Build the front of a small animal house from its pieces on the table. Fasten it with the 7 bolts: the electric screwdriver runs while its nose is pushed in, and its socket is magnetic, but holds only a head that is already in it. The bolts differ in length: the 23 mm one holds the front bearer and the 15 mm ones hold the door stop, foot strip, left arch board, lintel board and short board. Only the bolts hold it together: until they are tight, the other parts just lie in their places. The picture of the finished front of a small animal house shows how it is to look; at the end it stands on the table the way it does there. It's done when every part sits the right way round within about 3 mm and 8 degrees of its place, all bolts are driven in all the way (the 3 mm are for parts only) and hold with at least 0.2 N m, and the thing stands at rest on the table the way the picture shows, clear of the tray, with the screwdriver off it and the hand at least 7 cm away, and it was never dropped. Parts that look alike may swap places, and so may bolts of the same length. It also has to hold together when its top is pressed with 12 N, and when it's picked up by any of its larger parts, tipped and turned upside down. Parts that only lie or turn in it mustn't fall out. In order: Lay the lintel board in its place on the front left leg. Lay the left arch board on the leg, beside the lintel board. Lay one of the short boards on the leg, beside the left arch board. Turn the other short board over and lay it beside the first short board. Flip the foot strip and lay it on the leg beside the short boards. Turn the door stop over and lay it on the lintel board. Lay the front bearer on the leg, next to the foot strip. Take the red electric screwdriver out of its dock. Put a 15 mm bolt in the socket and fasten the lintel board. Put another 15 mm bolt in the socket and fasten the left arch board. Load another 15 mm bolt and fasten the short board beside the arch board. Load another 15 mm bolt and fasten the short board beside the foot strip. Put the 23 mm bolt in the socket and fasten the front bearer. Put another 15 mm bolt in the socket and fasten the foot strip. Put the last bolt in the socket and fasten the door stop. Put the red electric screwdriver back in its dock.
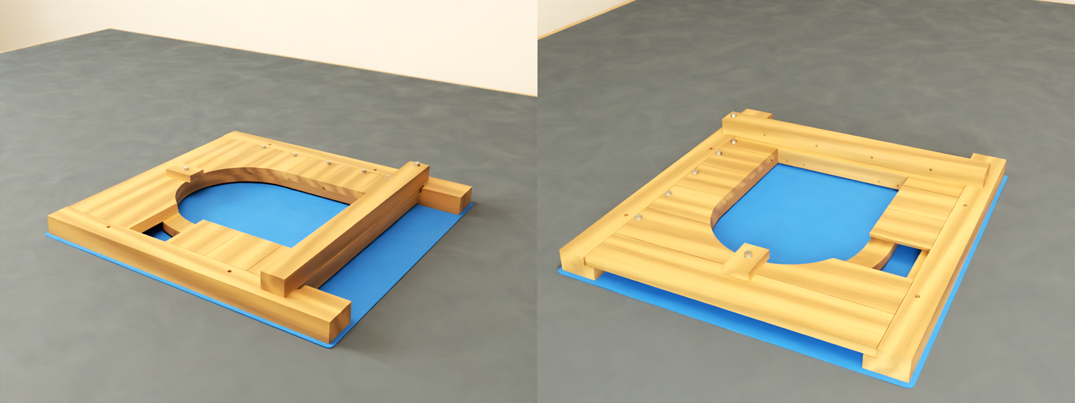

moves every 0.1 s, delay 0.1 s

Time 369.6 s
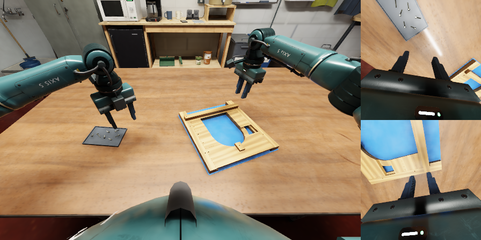C544 R570583372500600500467500594030e593534300 L453585331501600500577499564059e393543288 E500544

B491472500
B490469500
B489467500
B488465500
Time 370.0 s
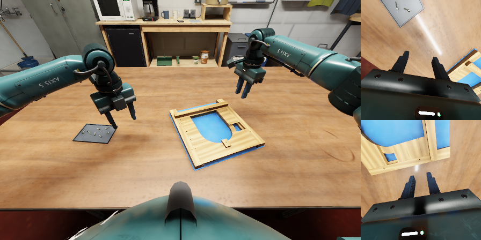C544 R570583372500600500467500594030e593534300 L453585330501600500577499564059e393543288 E500544

B488464500
B487463500
B487462500
B487462500
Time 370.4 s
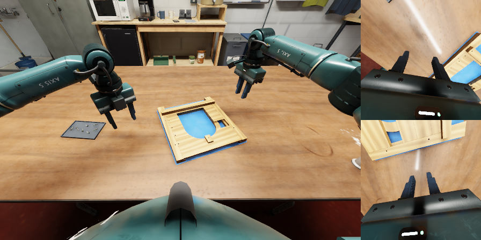C544 R570583372500600500467500594030e593534300 L453585330500600500577499564059e393543288 E500544

B487462500
B487462499
B488462499
B488463500
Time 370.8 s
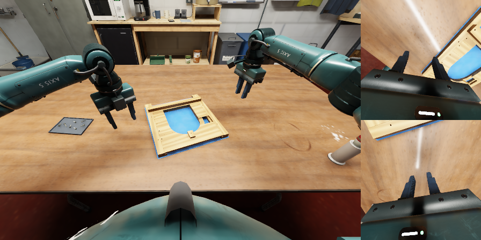C544 R570583372500600500467500594030e593534300 L453585331501600500577499564059e393543288 E500544

B488465500
B489467500
B489468500
B490470500
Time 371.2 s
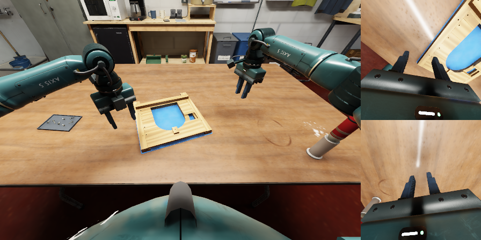C544 R570583372500600500467500594030e593534300 L453585331500600501577499564059e393543288 E500544

B491473500
B492476500
B493479500
B494482500
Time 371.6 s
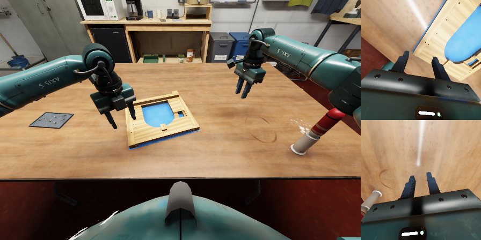C544 R570583372500600500467500594030e593534300 L453585330500600500577499564059e393543288 E500544

B495485500
B496488500
B497492500
B498496500
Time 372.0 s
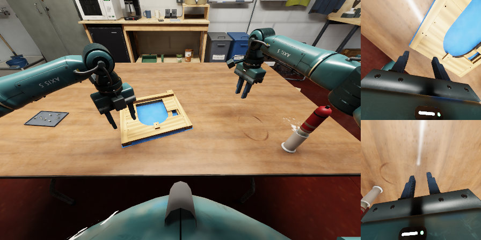C544 R570583372500600500467500594030e593534300 L453585331500600500577499564059e393543288 E500544

hold
hold
hold
hold
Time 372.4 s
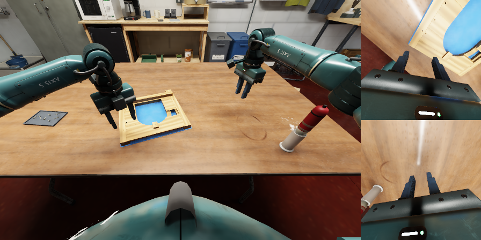C544 R570583372500600500467500594030e593534300 L453585330500600500577499564059e393543288 E500544

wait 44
R501498498500501500500
R504495494500502500506
R509489488500505500500
R514483483500508500508
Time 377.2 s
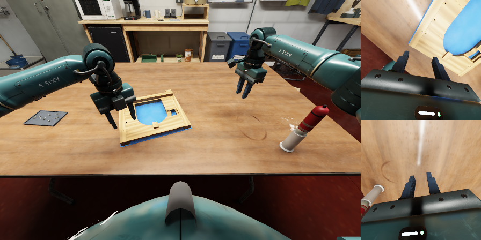C544 R570582371500600500468500595033e594534299 L453585330501600500577499564059e393543288 E500544

R518477478500510500500
R522474473500511500506
R523472471500512501500
R522471470500513501505
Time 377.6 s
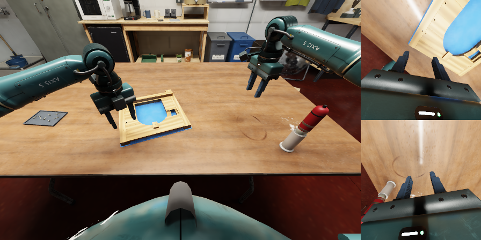C544 R578573361500600500482500598047e606530292 L453585330501600500577499564059e393543288 E500544

R521472469499513500500
R521476467499513500506
R523481466500513500500
R526485466500513500506
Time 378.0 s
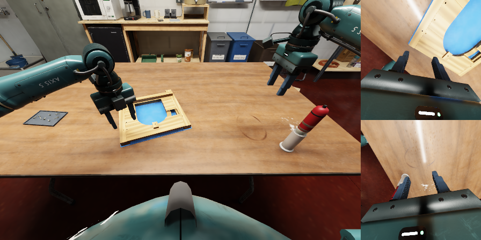C544 R587561347499600500502500600058e617527281 L453585330501600500577499564059e393543288 E500544

R527488465499513501500
R526491463499513501505
R525493464499512500500
R522495468499510500500
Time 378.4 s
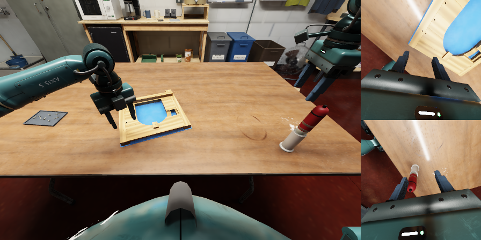C544 R599555332498600501521500598069e627528267 L453585330501600500577499564059e393543288 E500544

R517496476499508500500
R511497485500505500500
R506498492500503500500
hold
